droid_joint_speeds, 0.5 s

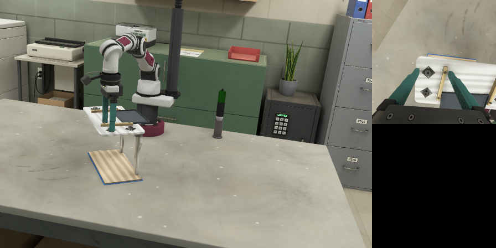R joints -1 55 38 -33 105 -158, 544 13 210, 0 -1 -100, -80 -59 0, 76. Camera 1778 473 669, -94 -15 -32, -19 98 9

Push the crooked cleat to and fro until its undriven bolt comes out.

[0.00, 0.03, -0.15, -0.08, 0.18, 0.99, 0.25]
